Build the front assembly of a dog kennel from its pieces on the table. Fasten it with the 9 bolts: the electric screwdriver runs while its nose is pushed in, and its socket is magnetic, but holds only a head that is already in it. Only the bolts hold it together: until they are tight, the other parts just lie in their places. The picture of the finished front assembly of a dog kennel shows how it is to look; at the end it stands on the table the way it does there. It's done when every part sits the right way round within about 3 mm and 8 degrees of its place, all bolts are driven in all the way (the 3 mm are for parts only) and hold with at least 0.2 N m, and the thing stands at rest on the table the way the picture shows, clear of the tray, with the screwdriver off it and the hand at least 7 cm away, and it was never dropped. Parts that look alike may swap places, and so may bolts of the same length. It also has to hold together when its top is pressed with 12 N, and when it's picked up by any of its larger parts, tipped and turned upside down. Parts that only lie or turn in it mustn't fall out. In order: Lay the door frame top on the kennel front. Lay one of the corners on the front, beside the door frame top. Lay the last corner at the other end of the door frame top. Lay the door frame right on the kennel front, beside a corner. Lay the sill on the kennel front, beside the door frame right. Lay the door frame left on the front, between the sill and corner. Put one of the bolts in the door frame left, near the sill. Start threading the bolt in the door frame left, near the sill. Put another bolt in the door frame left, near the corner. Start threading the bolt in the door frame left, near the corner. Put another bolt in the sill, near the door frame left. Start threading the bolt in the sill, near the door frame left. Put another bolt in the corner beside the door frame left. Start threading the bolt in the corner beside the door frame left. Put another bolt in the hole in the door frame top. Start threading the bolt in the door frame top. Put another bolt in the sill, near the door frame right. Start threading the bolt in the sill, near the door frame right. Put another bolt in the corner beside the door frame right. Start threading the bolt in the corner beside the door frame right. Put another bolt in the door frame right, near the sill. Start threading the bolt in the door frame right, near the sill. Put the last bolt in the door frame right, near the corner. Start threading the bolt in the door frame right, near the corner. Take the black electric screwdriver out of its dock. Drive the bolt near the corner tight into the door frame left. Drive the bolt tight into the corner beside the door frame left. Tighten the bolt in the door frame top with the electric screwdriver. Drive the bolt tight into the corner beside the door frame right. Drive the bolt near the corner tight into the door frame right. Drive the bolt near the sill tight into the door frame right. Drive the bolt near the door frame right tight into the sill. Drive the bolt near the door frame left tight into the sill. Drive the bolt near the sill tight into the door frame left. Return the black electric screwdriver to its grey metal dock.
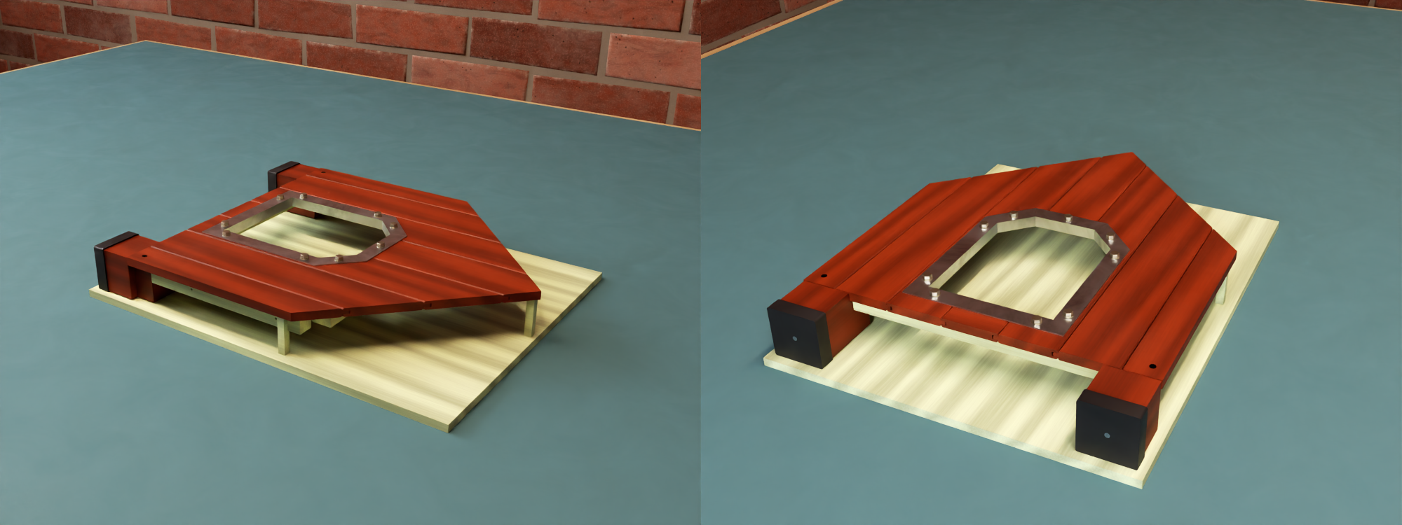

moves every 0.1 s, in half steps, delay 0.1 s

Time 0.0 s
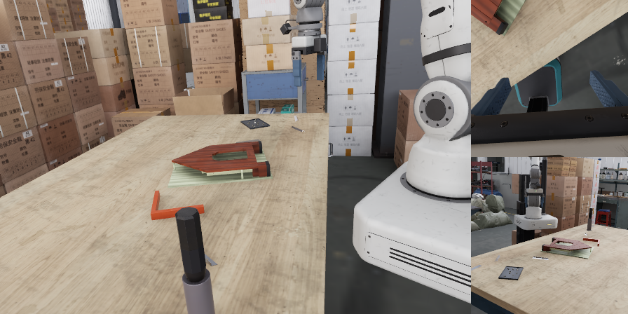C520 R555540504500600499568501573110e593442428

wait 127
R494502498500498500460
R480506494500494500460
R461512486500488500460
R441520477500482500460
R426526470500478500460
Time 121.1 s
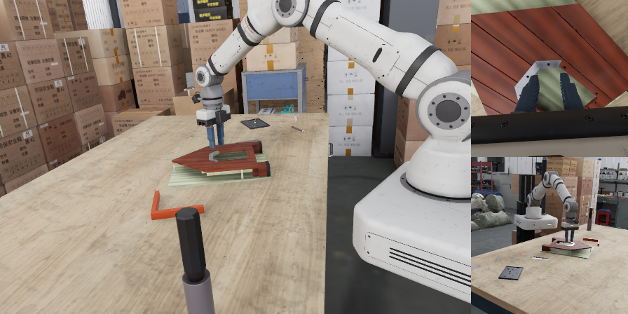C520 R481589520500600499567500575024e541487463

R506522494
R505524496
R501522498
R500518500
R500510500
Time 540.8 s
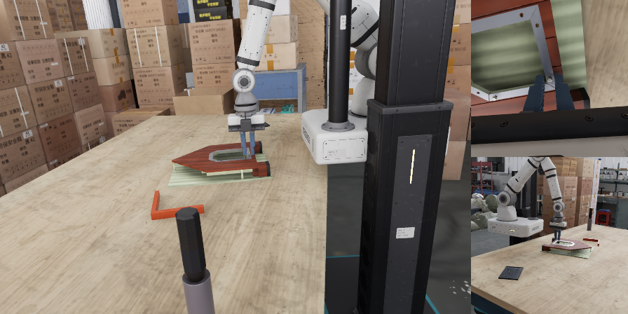C520 R507593506500600499600500503014e544449508

R500498500501398498500
R500498500500398500500
R500500500500398500500
R502500501500398500500
R500500500500398500500
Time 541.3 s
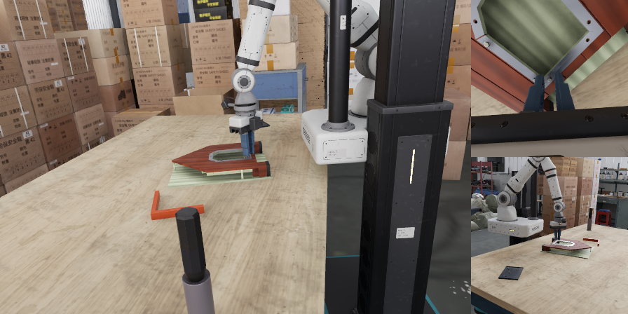C520 R507593506501600500557500582014e544449508

R500500500500398500500
R500500500501398498500
R500500500501398498500
R500500500500398500500
R500500500500398500500
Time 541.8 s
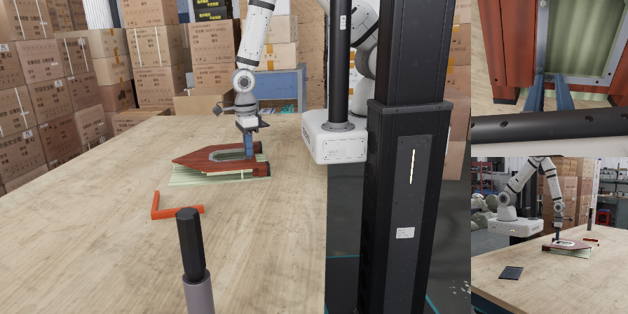C520 R507593506501600501467500594014e544449508

R500500500500398500500
R500500500500398500500
R502498501500398500500
R503498499500398500500
R501502498500428500500
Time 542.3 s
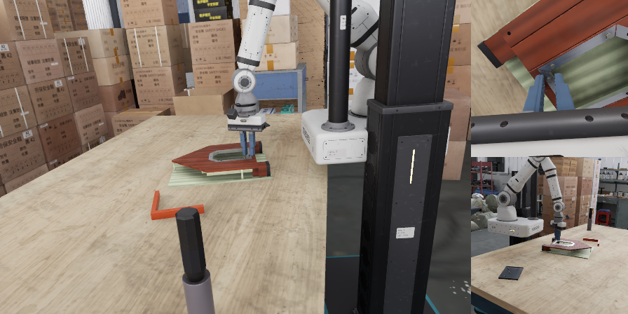C520 R507593506500600501402500520014e545449508

R500508500501468498486
R499508502
R500504500500500500500
hold
hold
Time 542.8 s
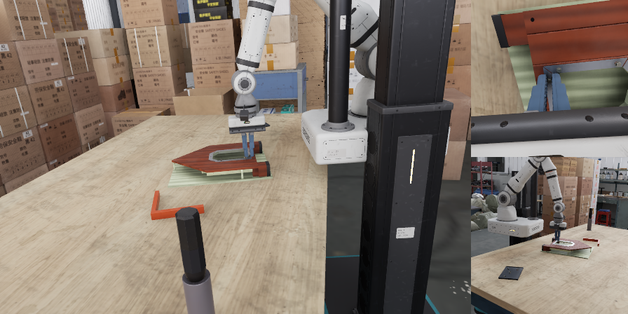C520 R507594506500600501400501497006e543450507

hold
hold
hold
hold
hold
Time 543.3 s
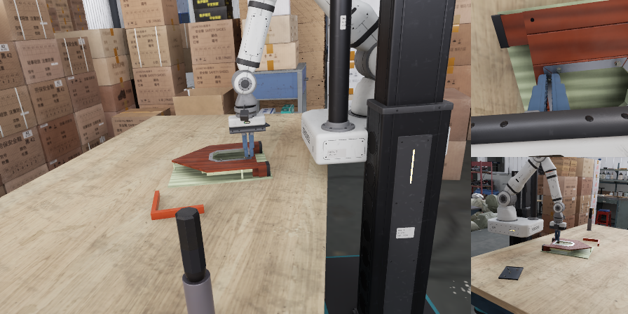C520 R507594506500600501400500497006e543450507

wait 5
R500500500499500497500
R500502500499500494500
R499502502499528494500
R499502502499570497500
R500502500500598500500
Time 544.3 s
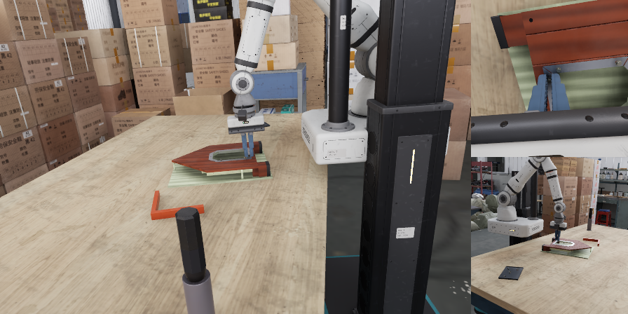C520 R507594506503600500400503504006e543451508

R500502500500608500500
R500502500500610500500
R500502500500608500500
R500502500500608500500
R500502500500610500500
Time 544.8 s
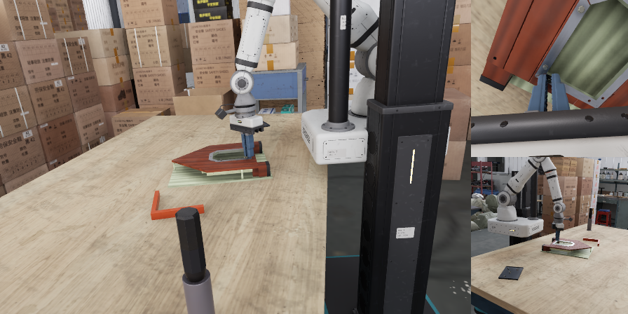C520 R507594506502600497453503588006e543450509

R500502500500610500500
R500502500500608500500
R500502500500608500500
R500502500500610500500
R500502500499610502500
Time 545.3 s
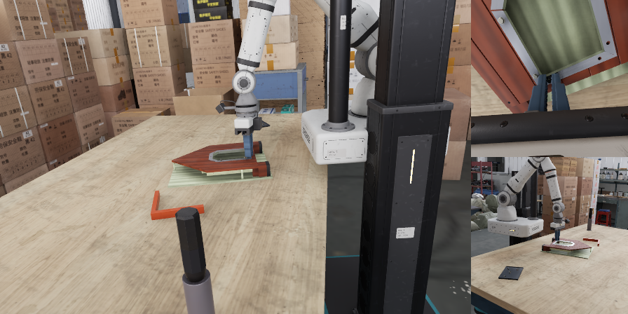C520 R507594506499600497549503587006e544450509

R500502500499610502500
R499502502500608500500
R497502501500608500500
R499502502500608500500
R499502502500610500500
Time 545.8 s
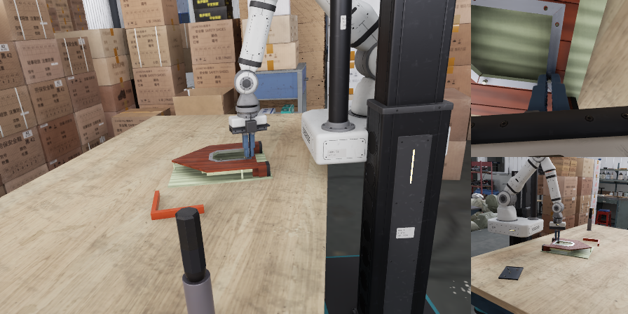C520 R507594506497600499599503517006e544450508

R499502502500610500500
R499500502502608501500
R499500502502608501500
R499500502502608501500
R499502502500582500500
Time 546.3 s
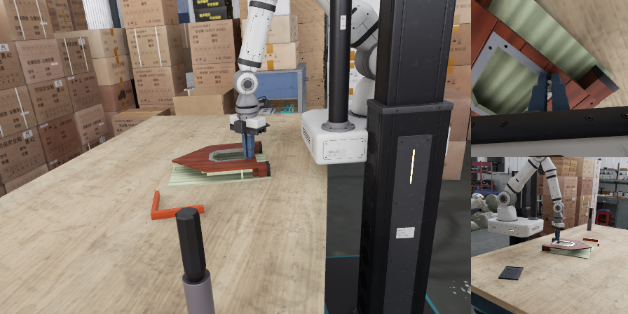C520 R507594506498600503560503420006e544450507

R499502502500538500500
hold
R499500502502500501500
hold
hold
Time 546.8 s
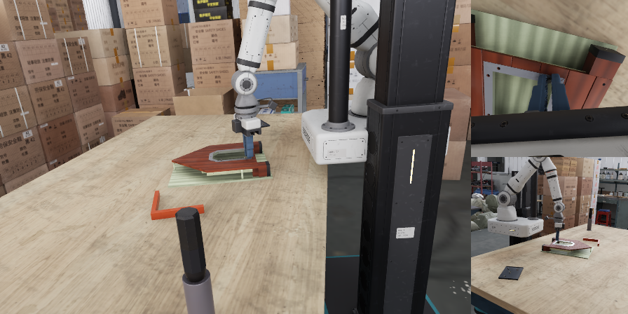C520 R507594506499600503536503407006e543450507

hold
hold
hold
hold
hold
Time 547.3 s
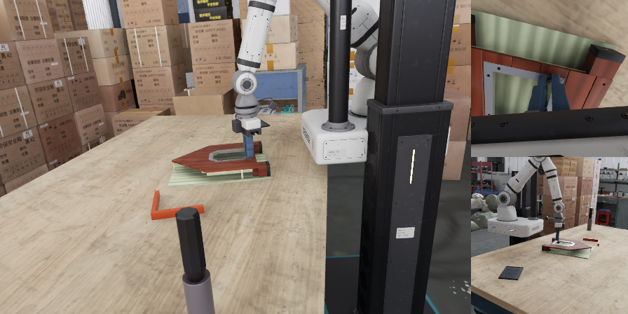C520 R507594506499600503536503407006e543450507

hold
hold
hold
R499498502500498500515
R499498502500498500508
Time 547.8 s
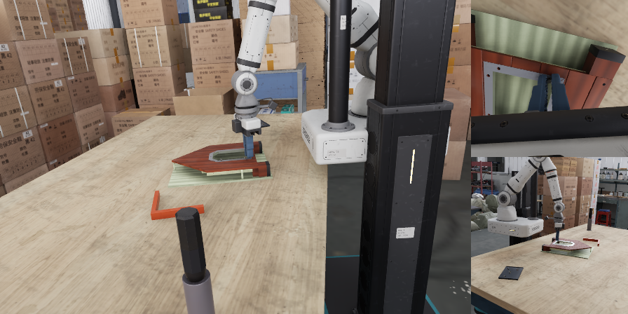C520 R507594506499600503536503407006e543450507

hold
hold
hold
hold
hold
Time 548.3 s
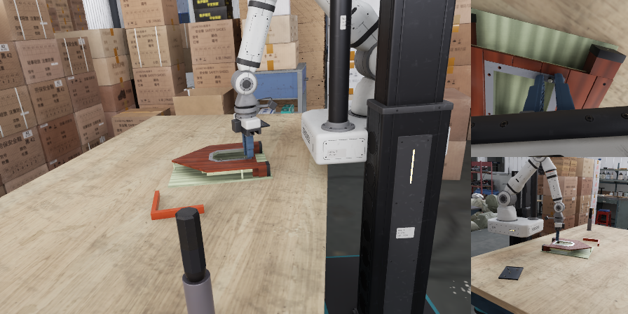C520 R507594506499600503537503407014e544450507

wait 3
R500500500500502500500
R500494500497514501500
R500490500494526498500
R500492500494522498500
R500498500497506498500
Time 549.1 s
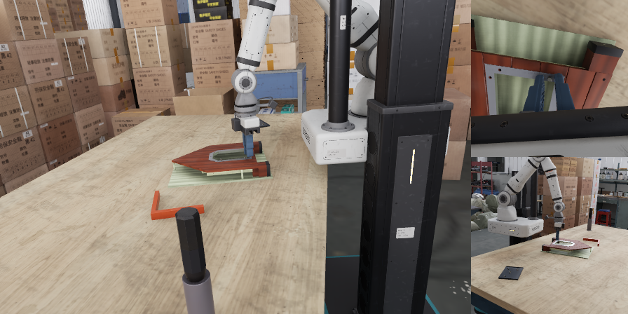C520 R507593506500600501528501404014e544449507

R500500500500464500500
R500500500500424500500
R501500498500402500500
R500500500500398500500
R500500500500398500500
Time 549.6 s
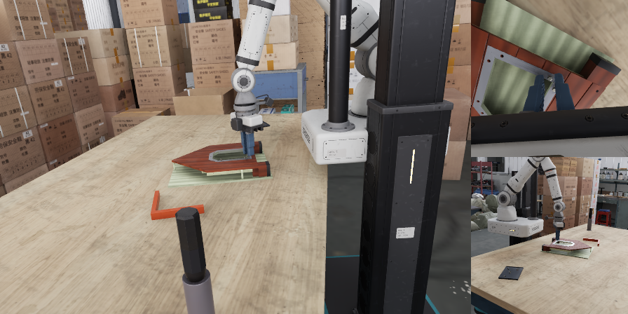C520 R507593506500600500564500423014e544449508

R500500500500398500500
R500500500500398500500
R502500501500398500500
R502500501500398500500
R500500500501398498500
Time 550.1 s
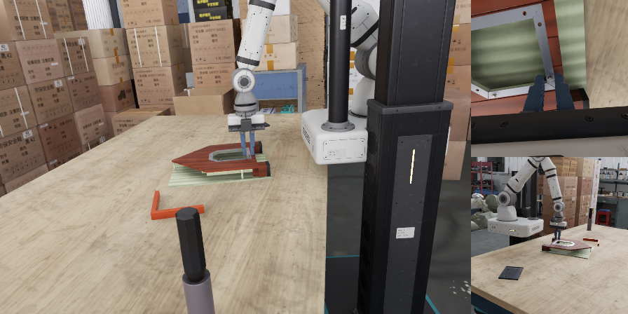C520 R507593506500600500600500507014e544449508

R500500500501398498500
R500500500500398500500
R500500500500398500500
R500498500500398500500
R500500500501398498500
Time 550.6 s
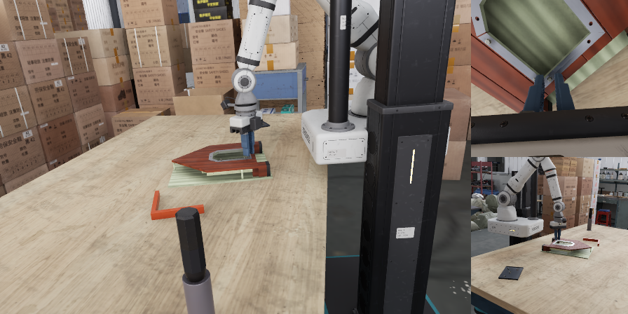C520 R507593506500600500546500589014e544449508

R499500502501398498500
R500500500500398500500
R500500500500398500500
R502500501500398500500
R500500500500398500500
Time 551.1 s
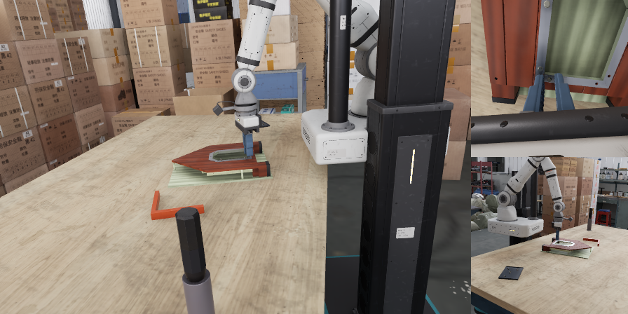C520 R507593506500600501455500589014e544449508

R500498500500398500500
R500498500501398498500
R500500500501398498500
R500502500500402500500
R500504500500434500500
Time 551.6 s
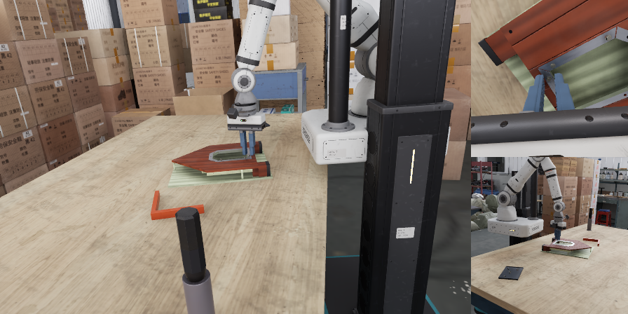C520 R507593506501600501401500517014e544449508

R502506501500474500486
R500506500
hold
R500500500
hold
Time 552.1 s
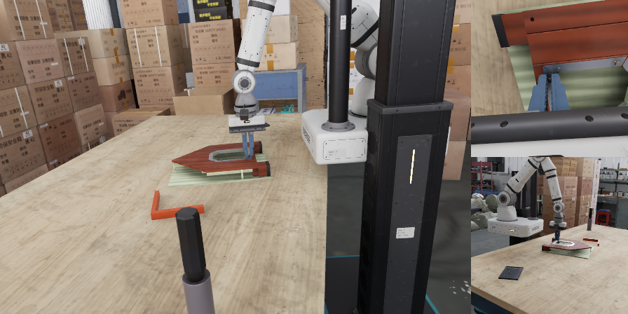C520 R507594506500600501400500497005e544450508

hold
hold
hold
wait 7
R500502500
R500504500499500497500
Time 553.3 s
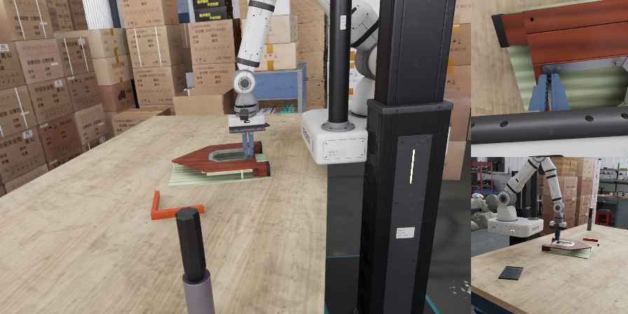C520 R507594506500600501400500497005e544450508

R500504500499528497500
R500504500500570500500
R500504500500596500500
R500504500500602500500
R500504500500602500500
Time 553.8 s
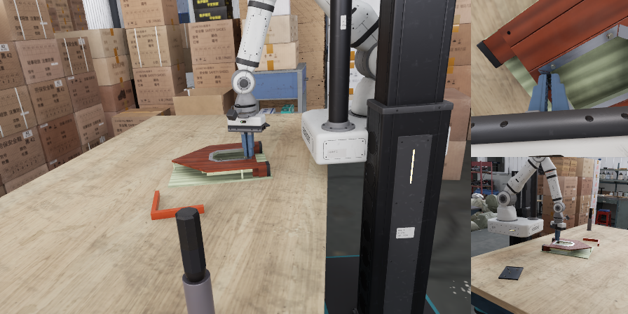C520 R507594506501600500416501554005e543450508

R500504500500602500500
R500504500500602500500
R498504499500602500500
R499504497500604500500
R499502497500604500500
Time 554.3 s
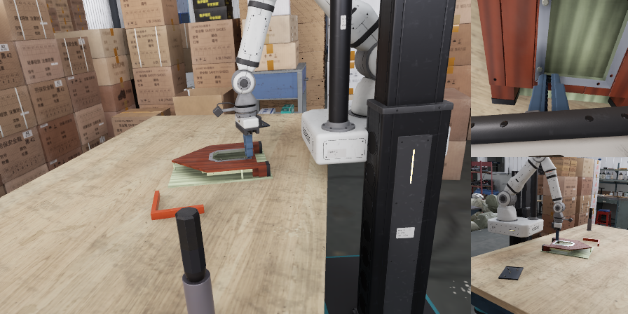C520 R507594506501600499493501600005e543450508

R499502497500602500500
R499502497499602502500
R499502497499602502500
R499502497499602502500
R499502497500604500500
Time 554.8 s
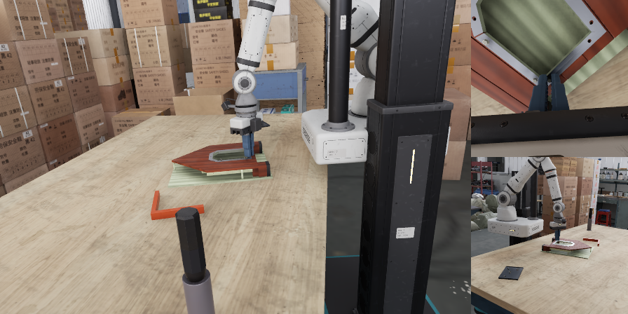C520 R507594506500600499569500572005e544450508

R499502497500604500500
R499502497500602500500
R499502497499602502500
R499502497499602502500
R498504499499602502500
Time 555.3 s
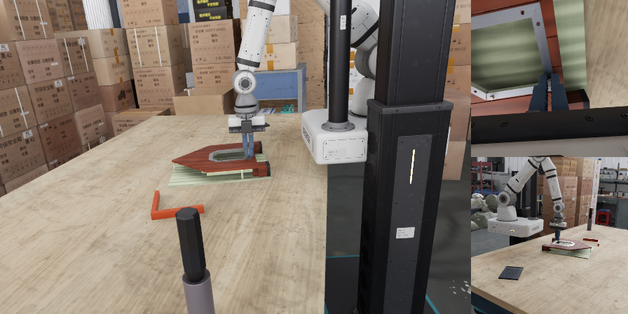C520 R507594506499600500598501478005e544450507

R498504499500604500500
R498502499500604500500
R500502500499602502500
R500502500499602502500
R500502500500574500500
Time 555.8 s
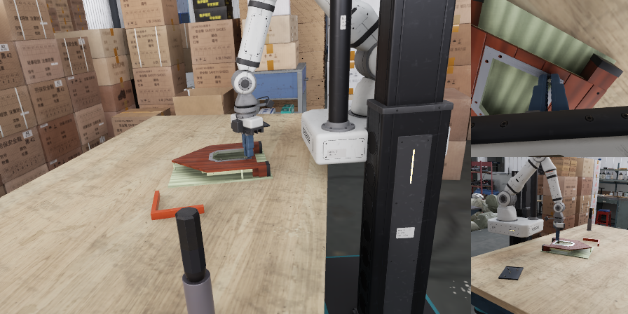C520 R507594506499600501541501409005e544450507

R500502500500534500500
hold
hold
hold
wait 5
R500502500498502499514
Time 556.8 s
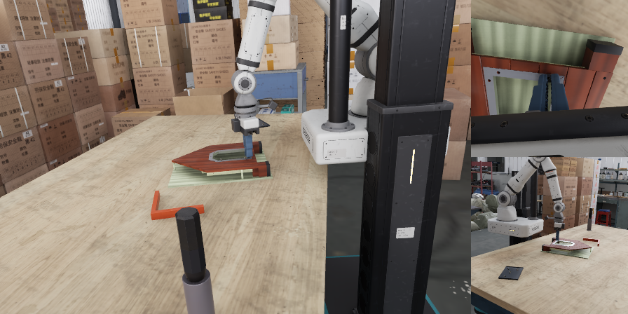C520 R507594506499600501527501404005e544450507

R500500500498506499509
R500500500498506499500
hold
hold
hold
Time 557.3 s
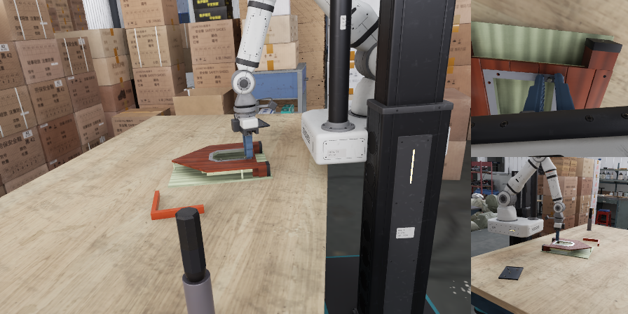C520 R507594506500600500524500403014e543450508

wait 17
R500498500
R500492500
R497484501500498500500
R494476508500492500500
R489474517500482500503
R481478528498466499500
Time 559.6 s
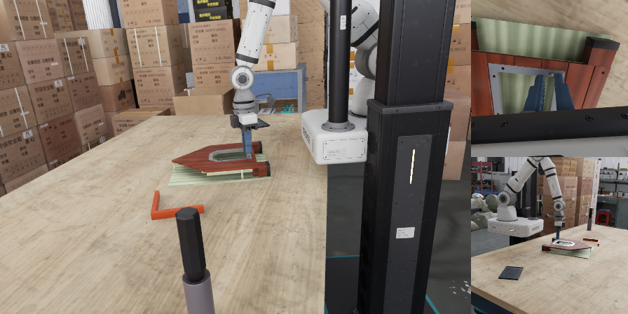C520 R506590507500600500528500404014e546448508

R472482541498452499497
R467488555498440499500
R466494564498432499500
R467498567498426499500
R469498571498424499500
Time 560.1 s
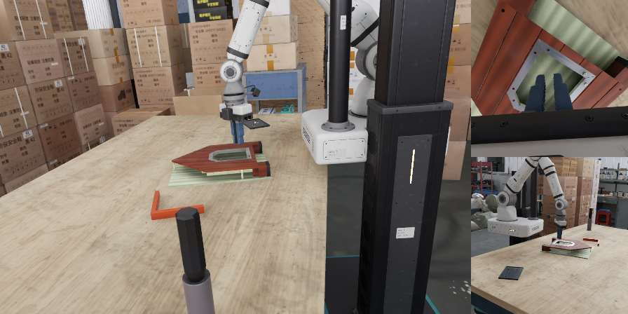C520 R498587522502600498576498435011e545449518

R472500573497426501500
R474500574497426501500
R476498575497424501500
R479496578497424501500
R484496581496426502500
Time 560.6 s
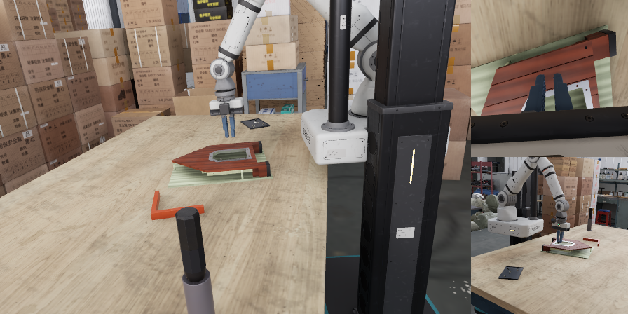C520 R491586542503600496600497499011e542453529

R488498581496426502500
R493498582496424502500
R496498582495424504500
R499500584495426504500
R502500586497426505500
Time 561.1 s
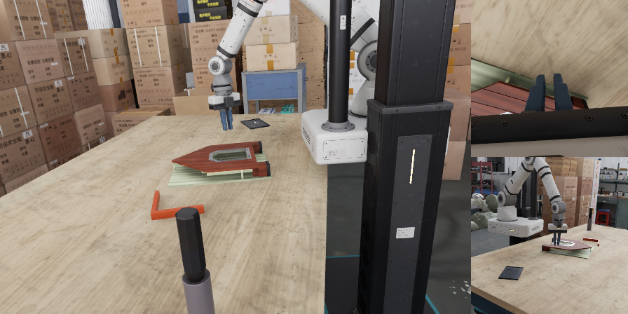C520 R489586564503600493578502562011e542457541

R504500587497426505500
R506498588497424505500
R508498588496424507500
R513500584496426507500
R518500584497426508500
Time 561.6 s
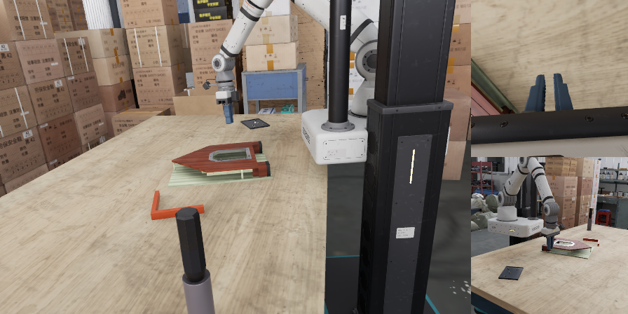C520 R491586585503600491528508596011e544461552

R521502587497426508500
R524500589497426508500
R528498587498426511500
R534498586498426511500
R537500585498426511500
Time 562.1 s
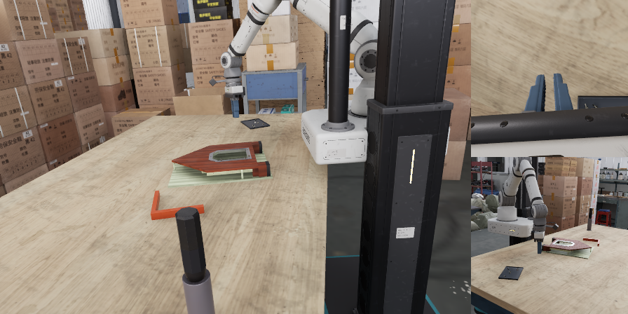C520 R498586610500599489455510589011e549467567

R541500583498426511500
R544500581499426512500
R548504576499430512500
R546512567499436512500
R539526553500448510500
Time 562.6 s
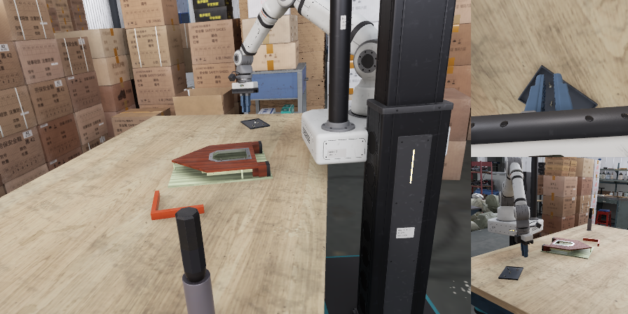C520 R508586629498599487412505548011e555472577

R529538539500460507500
R516548523502476504500
R507552512502488501500
R503546502
R502534501
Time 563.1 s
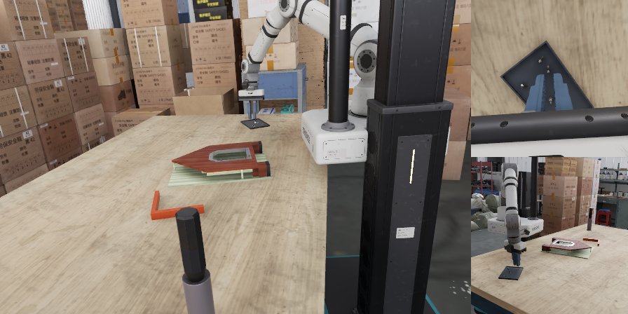C520 R514599636497599486403500523011e557482585

R500516500502500501500
hold
hold
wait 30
R502500501
R502506501
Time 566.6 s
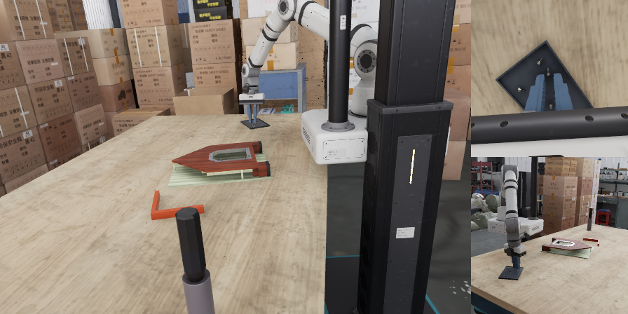C520 R514601636497599487403500523011e556483585

R502510501
R502512501
R502510501
R500508500
R500506500
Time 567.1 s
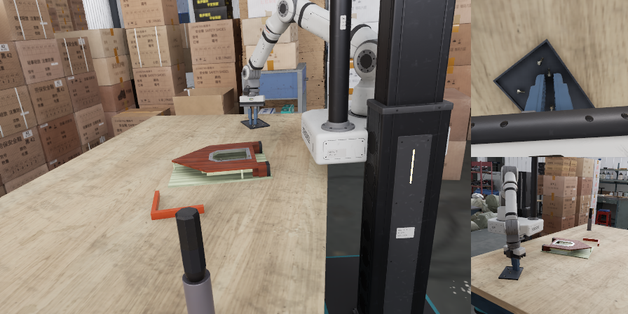C520 R514603636497599487403500523011e556484586

R500506500
R500506500
R500500500
hold
hold
hold
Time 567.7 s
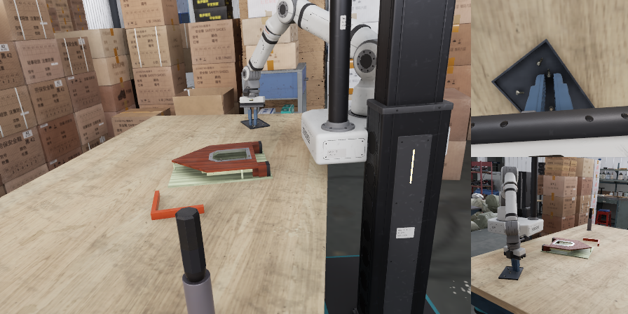C520 R514604637497599487403500523011e556485586

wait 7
R499502502500500500497
hold
hold
R498502499500500500497
hold
hold
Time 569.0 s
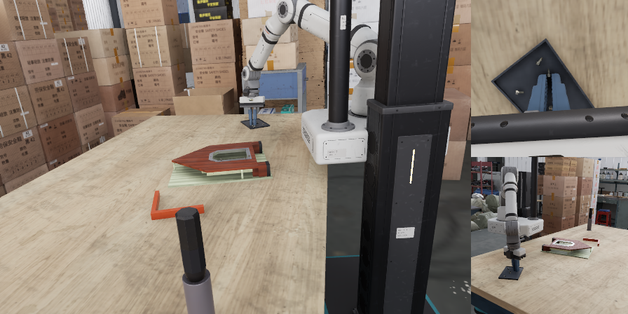C520 R514604637497599487403500523006e556485586

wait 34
R500498500
R500492500
R500480500
R500462500
R499446497498502499500
R497436491496506499500
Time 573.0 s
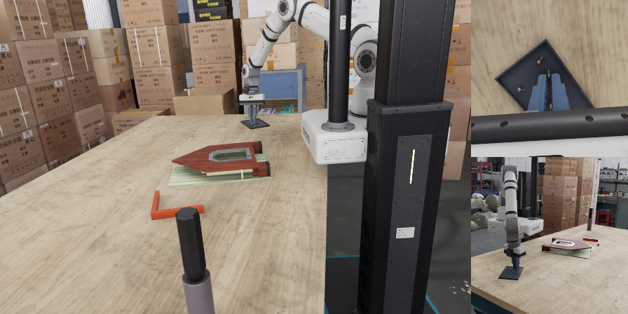C520 R514600637497599487403500523006e557483585

R490436479494512498500
R480446458491524496500
R470460437486534493500
R460474420480546491500
R458486409476554486500
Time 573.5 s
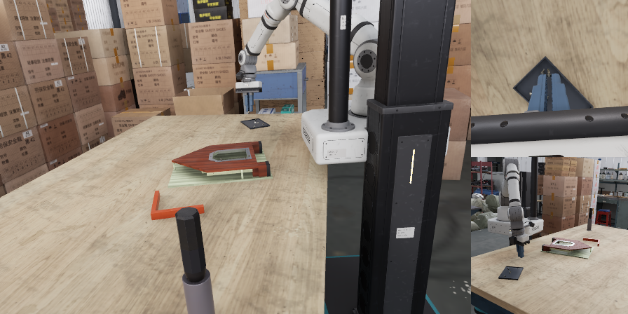C520 R509585626497598479410506543006e556473578

R456496400473556482500
R455500395473558479500
R457500392474558475500
R460496391473556472500
R466498390474556468500
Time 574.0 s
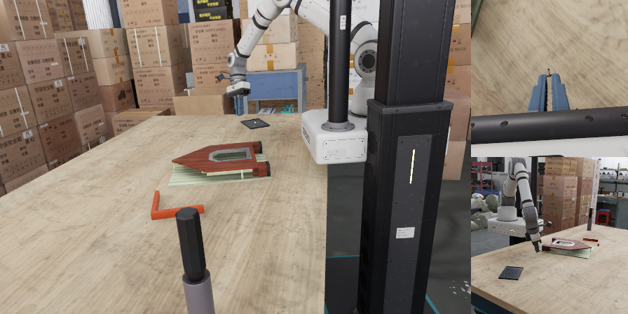C520 R497584599498591458446534577006e548472571

R470498391473556465500
R473498390474556460500
R475496391475554459500
R476498392475552454500
R481500393475550452500
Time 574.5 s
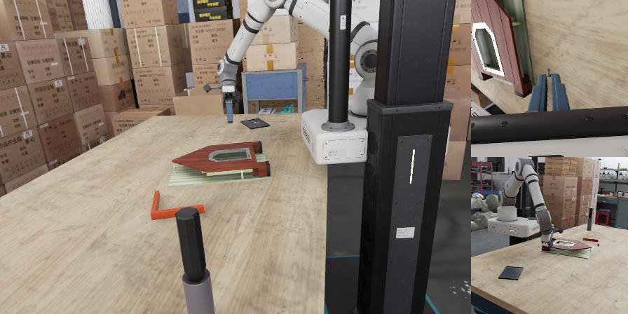C520 R490583573501580440499560580006e542473565

R481498393476548450500
R484494392478548447500
R487494395480544443500
R489496398479542442500
R491498402480540441500
